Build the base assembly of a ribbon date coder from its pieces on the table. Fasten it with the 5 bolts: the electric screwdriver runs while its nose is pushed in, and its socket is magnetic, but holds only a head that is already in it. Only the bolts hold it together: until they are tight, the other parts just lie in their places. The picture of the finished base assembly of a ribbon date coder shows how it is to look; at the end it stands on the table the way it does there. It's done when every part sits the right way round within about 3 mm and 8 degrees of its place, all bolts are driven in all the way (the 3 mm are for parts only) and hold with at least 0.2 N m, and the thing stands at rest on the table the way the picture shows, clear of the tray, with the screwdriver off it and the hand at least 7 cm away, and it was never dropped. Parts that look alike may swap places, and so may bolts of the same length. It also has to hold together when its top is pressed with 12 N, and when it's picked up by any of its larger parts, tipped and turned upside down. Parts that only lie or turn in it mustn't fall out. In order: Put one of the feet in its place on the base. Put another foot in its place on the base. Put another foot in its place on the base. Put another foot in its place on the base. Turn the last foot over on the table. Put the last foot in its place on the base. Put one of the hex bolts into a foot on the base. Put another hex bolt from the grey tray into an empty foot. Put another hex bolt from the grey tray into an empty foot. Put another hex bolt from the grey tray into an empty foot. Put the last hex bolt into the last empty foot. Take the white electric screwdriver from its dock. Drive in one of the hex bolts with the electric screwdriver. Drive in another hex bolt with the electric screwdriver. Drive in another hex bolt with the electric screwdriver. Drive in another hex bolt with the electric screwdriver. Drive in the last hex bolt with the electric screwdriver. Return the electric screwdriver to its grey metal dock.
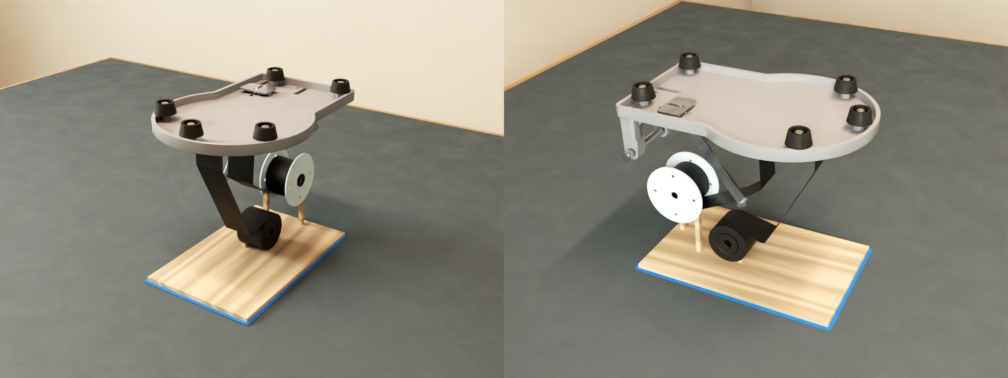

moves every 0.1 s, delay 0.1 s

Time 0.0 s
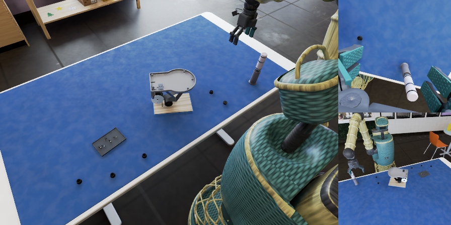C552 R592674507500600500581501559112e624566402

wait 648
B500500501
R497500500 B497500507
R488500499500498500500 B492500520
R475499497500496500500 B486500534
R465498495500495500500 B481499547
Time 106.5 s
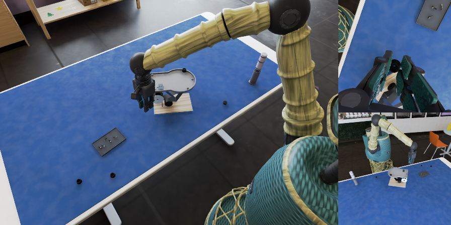C552 R470690407500600499425501566019e576578394

R506490552501489500500
R505496552501493500500
R504502544501496499500
R503508534
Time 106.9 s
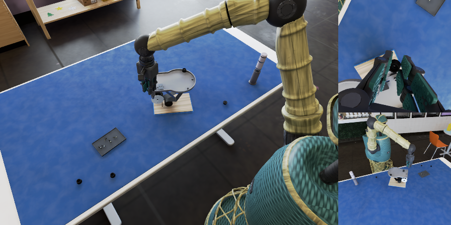C552 R472687429500600499416501554019e581582410

R503511520
R501510508
R500506501
hold
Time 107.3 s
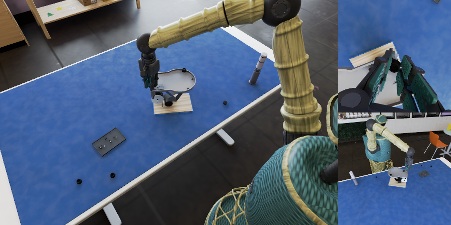C552 R473691437501600500415501553019e581585416

hold
R500500500
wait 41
R501500500
R503499504
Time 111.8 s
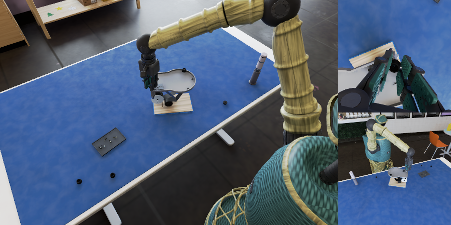C552 R473692437501600500415501553019e581585416

R506499507
R506502507
R504505505
R501505502
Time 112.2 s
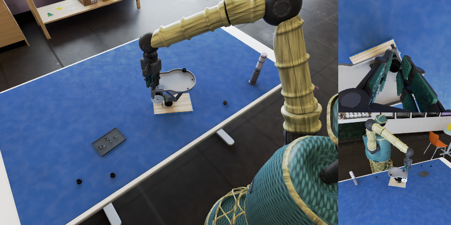C552 R475692440500600500416501553019e582585417

R500504500
R500503500
R500502500500500501514
hold
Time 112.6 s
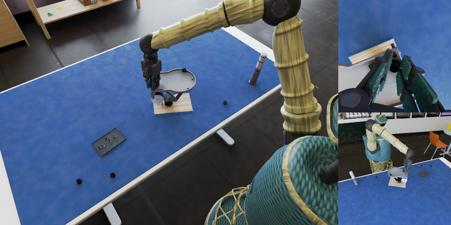C552 R475694440501600500415501553021e582585418

hold
hold
hold
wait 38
R499494499
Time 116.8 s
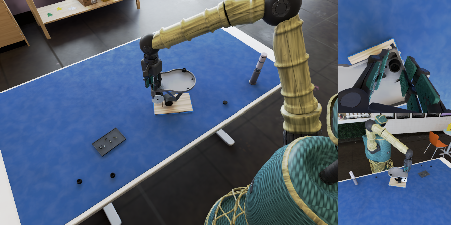C552 R475694440500600500416500554034e582585418

R499486498
R495481489
R490481476
R485487464
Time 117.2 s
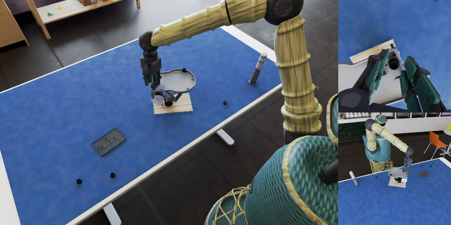C552 R474689438500600500415500553034e583584416

R482493456500500499508
R480498453
R478501452
R478505453
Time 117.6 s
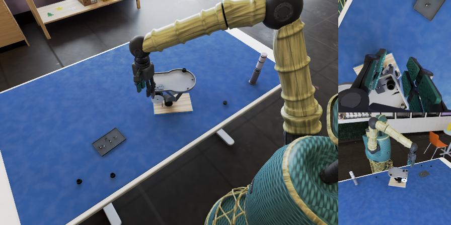C552 R467685421501600500415501553042e577582406

R478508453
R479511453499500501500
R479512453
R480512453
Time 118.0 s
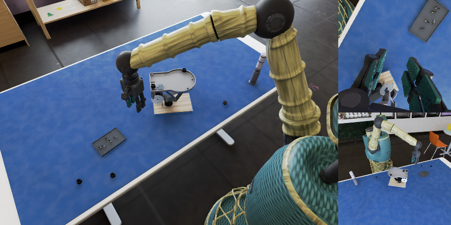C552 R457689400501600500416501554042e568583395

R480513454
R479516455
R479518457
R480522457
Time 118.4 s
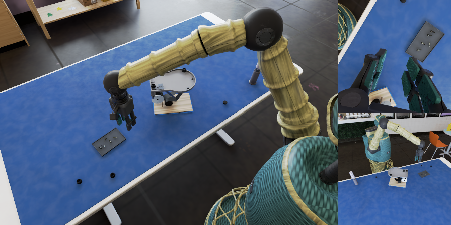C552 R448694380500600500416501553042e558587385

R480523458500500501500e477514472
R482526459
R483528460
R484533464
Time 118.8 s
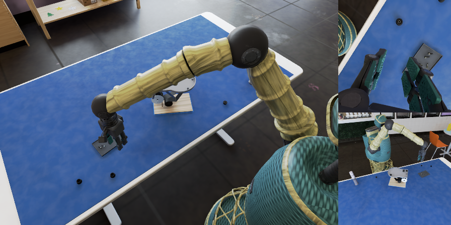C552 R440704362500600500416500554042e547593373

R485537468
R487541473
R489543478e477524492
R492539485e480522505
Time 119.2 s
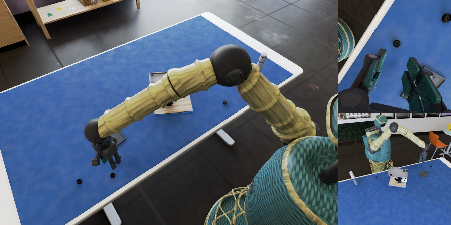C552 R433720347500600500416500554042e536603364

R495533492
R498524497
R500517498
R500508499
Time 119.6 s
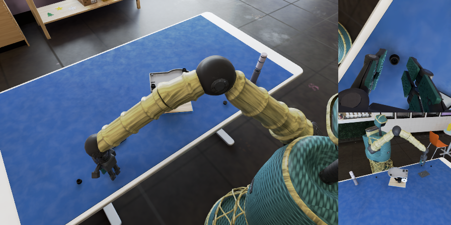C552 R430735343500600500416500554042e529611365

R500503500
hold
hold
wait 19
R500503501
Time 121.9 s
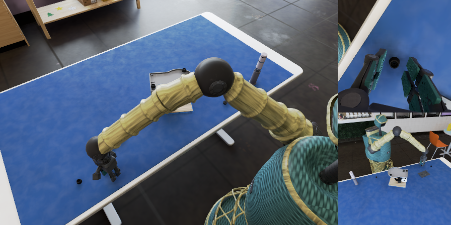C552 R430737343500600500416500554042e528612365

R500508501
R500509501
R500507500
R500504499
